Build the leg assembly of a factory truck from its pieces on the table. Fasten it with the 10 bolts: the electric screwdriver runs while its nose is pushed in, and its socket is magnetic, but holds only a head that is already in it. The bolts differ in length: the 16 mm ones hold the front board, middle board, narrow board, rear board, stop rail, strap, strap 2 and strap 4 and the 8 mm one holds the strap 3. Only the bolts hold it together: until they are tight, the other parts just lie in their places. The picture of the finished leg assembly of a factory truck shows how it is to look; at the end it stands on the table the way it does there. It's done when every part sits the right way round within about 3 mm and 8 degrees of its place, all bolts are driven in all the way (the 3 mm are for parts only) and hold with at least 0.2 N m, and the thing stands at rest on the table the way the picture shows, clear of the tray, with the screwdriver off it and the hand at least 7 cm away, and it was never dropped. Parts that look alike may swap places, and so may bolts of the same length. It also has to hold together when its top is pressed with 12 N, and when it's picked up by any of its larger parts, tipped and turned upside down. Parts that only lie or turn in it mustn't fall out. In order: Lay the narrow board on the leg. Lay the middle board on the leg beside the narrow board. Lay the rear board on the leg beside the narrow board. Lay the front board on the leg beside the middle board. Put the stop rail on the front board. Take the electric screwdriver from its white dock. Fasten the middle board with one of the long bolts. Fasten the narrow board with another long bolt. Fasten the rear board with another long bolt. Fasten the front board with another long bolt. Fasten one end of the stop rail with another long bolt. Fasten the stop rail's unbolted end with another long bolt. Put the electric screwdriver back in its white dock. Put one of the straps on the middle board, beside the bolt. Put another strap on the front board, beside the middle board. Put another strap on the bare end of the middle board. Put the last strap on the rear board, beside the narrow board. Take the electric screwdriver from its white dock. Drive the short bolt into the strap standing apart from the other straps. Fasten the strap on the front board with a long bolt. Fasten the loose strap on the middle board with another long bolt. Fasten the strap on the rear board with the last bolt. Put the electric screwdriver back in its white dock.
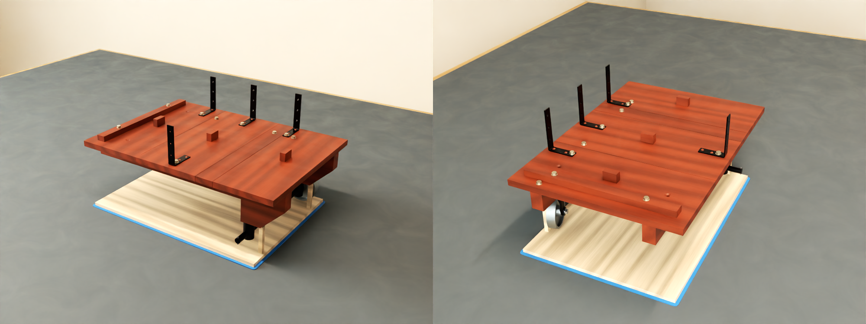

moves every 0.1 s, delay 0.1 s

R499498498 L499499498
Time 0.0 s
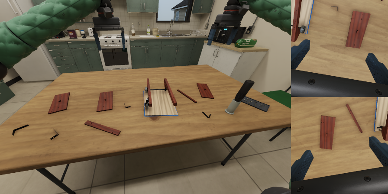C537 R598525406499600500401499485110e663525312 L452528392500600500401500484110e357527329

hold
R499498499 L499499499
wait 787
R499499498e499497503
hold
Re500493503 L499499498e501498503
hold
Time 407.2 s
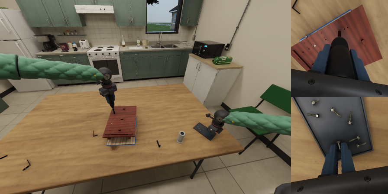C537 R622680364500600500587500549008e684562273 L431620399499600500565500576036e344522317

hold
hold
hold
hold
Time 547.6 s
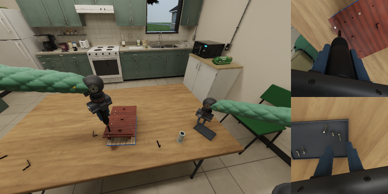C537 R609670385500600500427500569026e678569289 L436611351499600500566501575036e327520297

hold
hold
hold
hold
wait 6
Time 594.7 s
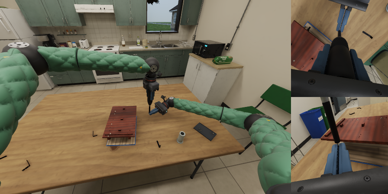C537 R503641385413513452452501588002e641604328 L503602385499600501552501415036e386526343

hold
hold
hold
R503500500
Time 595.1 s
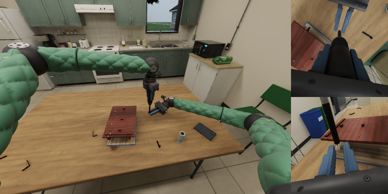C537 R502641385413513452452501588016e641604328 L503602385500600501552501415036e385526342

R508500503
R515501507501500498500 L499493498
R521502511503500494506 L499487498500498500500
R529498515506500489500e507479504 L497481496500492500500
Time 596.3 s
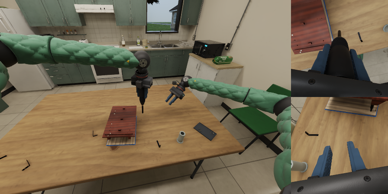C537 R543625403440573468452500588034e656571324 L488591372500600501596500472036e370514332

R543466516513500477503e503470501 L473502475500468500500
R541467514512500478500 L473503475500469500500e480495486
R543465515512500477503 L473505475500469500500
R544469516512500477500 L474506476500470501500
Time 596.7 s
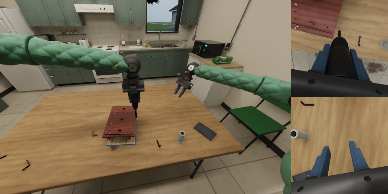C537 R561612410467593483453500588040e660559321 L477594362500600501598500518036e359512324

R548475518512500477500 L474510476500469501500
R541490515511499479500 L476513478499469500500e484502488
R528510510509499483500 L480517480500470500500
R514521505506499489500 L484520485500472500500
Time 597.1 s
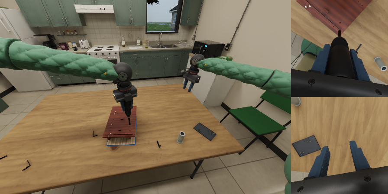C537 R578608417495600498452500588040e661554320 L468601354499600500581500558036e351512318

R504520501503500495500 L490521490500477500500
R500511499 L495519494500485500500
R499504498 L498516496500493500500
L499509498
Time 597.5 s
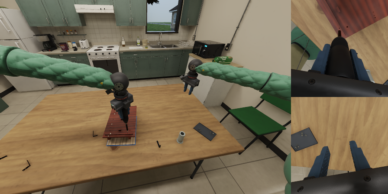C537 R580614417500600500452500588040e661556319 L465610351499600500565501576036e350515318

hold
hold
L499497498
hold
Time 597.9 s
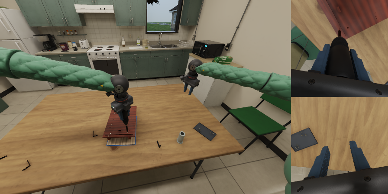C537 R580614417499600500452499588040e661556319 L465611351499600500565500576036e350516319

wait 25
L499498499
L498500500
L497503501
L497503501
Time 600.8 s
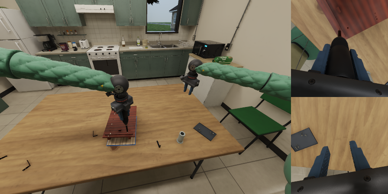C537 R580614417499600500452499588040e661556319 L465612351499600500565500576036e349517319

L498503500
L499502499e505503504
L500502498
L500503498
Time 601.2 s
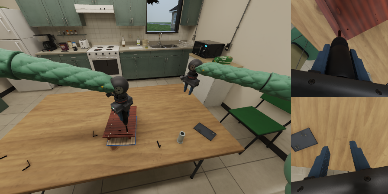C537 R580614417499600500452499588040e661556320 L465613352499600500565501576036e350516319

L499504498
L499503499
L498501500
hold
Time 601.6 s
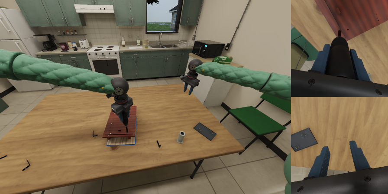C537 R580614417499600500452500588040e661556319 L465614352499600500565501576036e350517319

L499497497
hold
L500497498
L500498500
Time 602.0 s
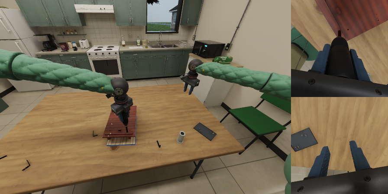C537 R580614417499600500452499588040e661556319 L465614351499600500565500576036e350517319

hold
hold
L499498498
hold
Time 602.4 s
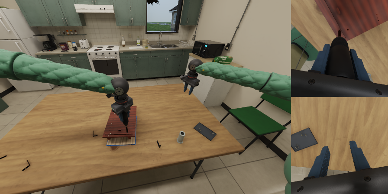C537 R580614417499600500452500588040e661556319 L465614351499600500565501576036e350517319

hold
hold
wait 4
L499500499
L498502498
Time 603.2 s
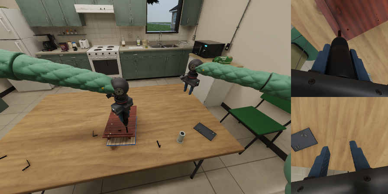C537 R580614417499600500452500588040e661556319 L465615351499600500565500576036e350517319

L498504498
L499506499
L499506499
hold
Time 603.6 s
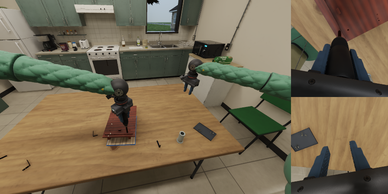C537 R580614417499600500452499588040e661556320 L465616352499600500565500576036e350519320

hold
hold
hold
hold
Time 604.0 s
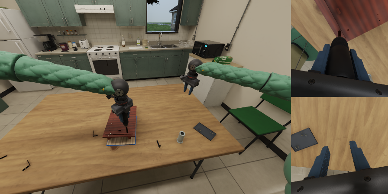C537 R580614417499600500452499588040e661556320 L464616352499600500565501576036e350519320

hold
L499504499
hold
hold
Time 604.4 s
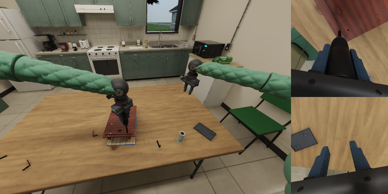C537 R580614417499600500452499588040e661556320 L465616352499600500565501576036e350519320

hold
hold
hold
R499498499
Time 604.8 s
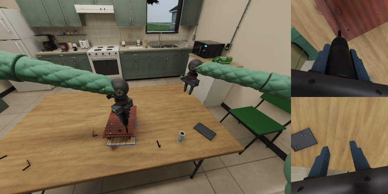C537 R580614417499600500452499588040e661556320 L465616352499600500565501576036e350519320

hold
hold
hold
L499504498
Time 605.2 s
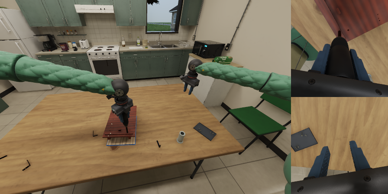C537 R580614417499600500452499588040e661556320 L465616352499600500565501576036e350519320

hold
hold
hold
hold
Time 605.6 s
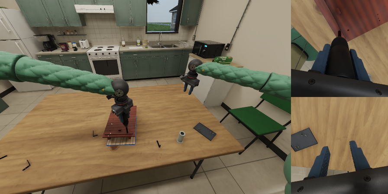C537 R580614417499600500452499588040e661556320 L465617352499600500565501576036e350519320

L498504499
hold
hold
hold
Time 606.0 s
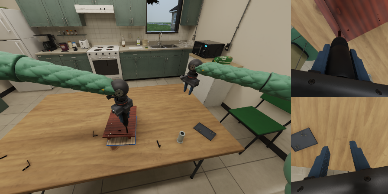C537 R580614417499600500452499588040e661556320 L464617352500600500565501576036e349519320

hold
hold
L499504499
hold
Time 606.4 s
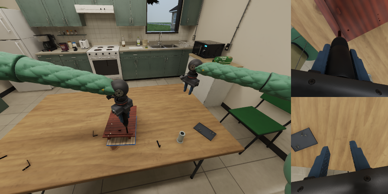C537 R580614417499600500452499588040e661556320 L464617352500600500565501576036e350519320

hold
hold
hold
hold
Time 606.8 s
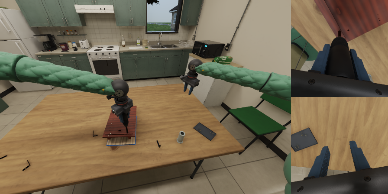C537 R580614417499600500452499588040e661556320 L464617352499600499565501576036e350519320

hold
hold
L499504498
hold
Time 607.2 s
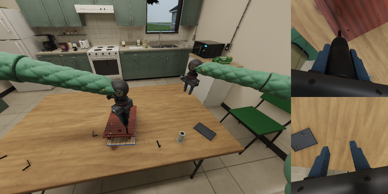C537 R580614417499600500452499588040e661556320 L464617352500600499565501576036e350519320

hold
hold
hold
hold
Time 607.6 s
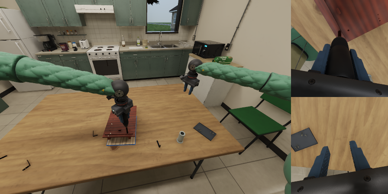C537 R580614417499600500452499588040e661556320 L464617352499600500565500576036e350519320

hold
hold
L498504499
hold
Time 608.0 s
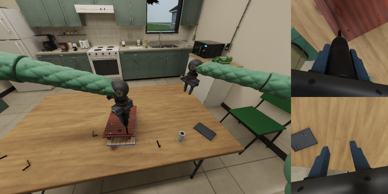C537 R580614417499600500452499588040e661556320 L464617352499600500565500576036e350519320

hold
hold
hold
L499504499
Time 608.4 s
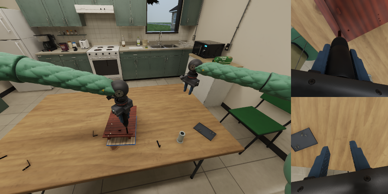C537 R580614417499600500452499588040e661556320 L464618352500600500565501576036e349520320

hold
hold
hold
hold
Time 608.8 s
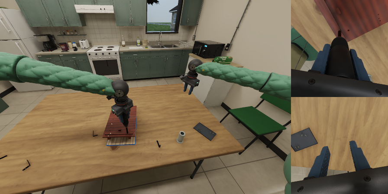C537 R580614417499600500452499588040e661556320 L464618352500600499565501576036e350520321

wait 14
L499501499
L499495499
L500487499
L501479499e504489499
L509470499
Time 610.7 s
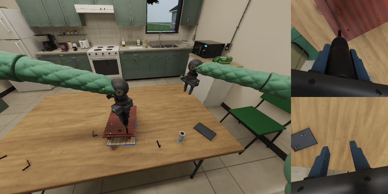C537 R580614417499600500452500588040e661556319 L465615352499600499565501576036e350517319

L521465498
L534468499
L543475500e539488524
L549483501
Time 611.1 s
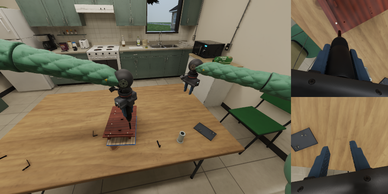C537 R580614417499600500452499588040e662556320 L475602352499600500566501576036e360509324

L551489501
L552493500e550498528
L551494499
L551495500
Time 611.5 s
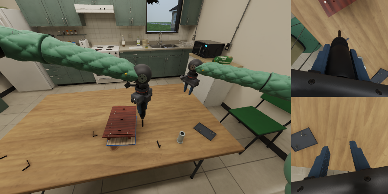C537 R579614417499600500452500588040e661556319 L496599352499600500565501576036e380506334

L552497500
L553498500
L553500500e555506519
L552502500
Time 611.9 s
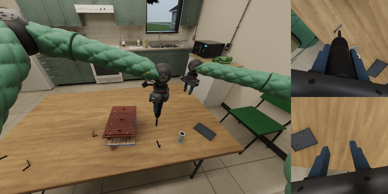C537 R579614417499600500452500588040e661556319 L518599353499600500565501576036e401507342

L551503501
L549504500
L549506500
L547512500
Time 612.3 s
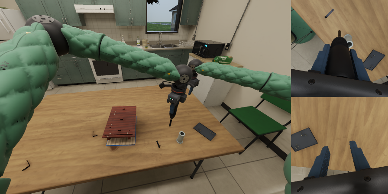C537 R579614417499600500452500588040e660556319 L540601353499600500565501576036e422509346

L546519500
L538527500
L524531499
L510529499
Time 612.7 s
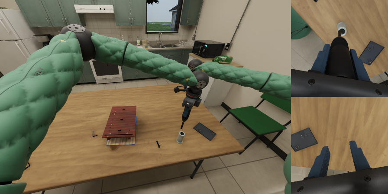C537 R578614417499600500452499588040e660556320 L558611353499600500565501576036e438517349

L502522499
L498511499
L498504498
hold
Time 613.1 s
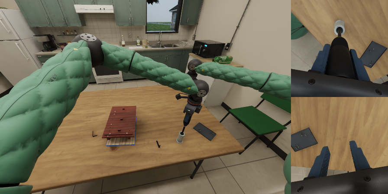C537 R578614416500600500452500588040e660555319 L559620353499600500565500576036e440521350

hold
hold
hold
hold
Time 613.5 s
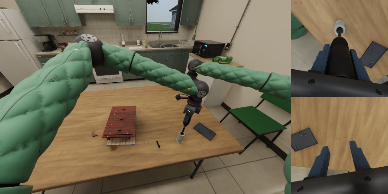C537 R578614417499600500452499588040e660556320 L559620353499600500565500576036e440521350

hold
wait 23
L499499499
L499505499
L499513499
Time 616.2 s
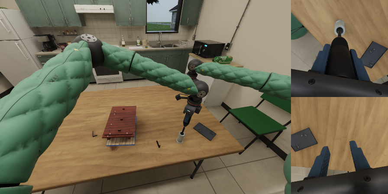C537 R578614417499600500452499588040e660556320 L559621353499600500565500576036e440522350

L499522499
L499529499
L500534499
L500533499
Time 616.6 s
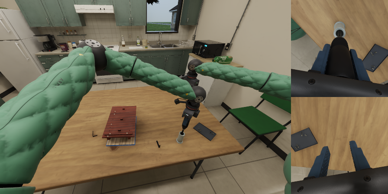C537 R578614417499600500452500588040e660556320 L559632353499600500565501576036e443529352

L499527499
L499519499
L499512498e508513501
L499507497
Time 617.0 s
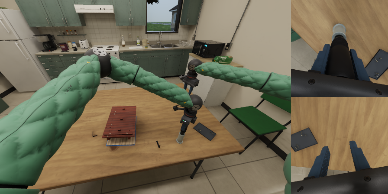C537 R578614417499600500452499588040e660556319 L559643354499600500565501576036e445534352

L499501498
L499499499
L499498499
hold
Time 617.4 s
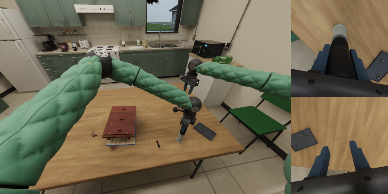C537 R578614417499600500452499588040e660555320 L559644353500600500565500576036e445534352

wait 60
L499499499500500500528
hold
hold
hold
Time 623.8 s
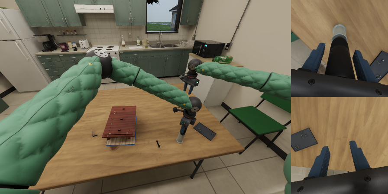C537 R578614417499600500452499588040e660555320 L559644354499600500565500576064e445534352

L499497498
L499492499
L499485499
L499480499
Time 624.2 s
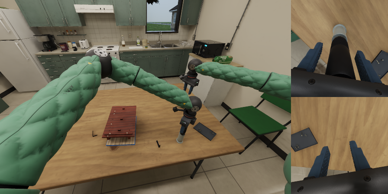C537 R578614417499600500452500588040e660555320 L559642354499600500565501576064e444533352

L499478498
L500477499
L500477499
L499477499
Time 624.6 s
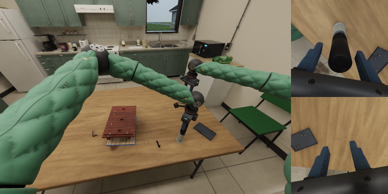C537 R579614417499600500452499588040e660555320 L560633353499600500566500576064e443528351

L499478499
L499478499
L499478498
L499477498
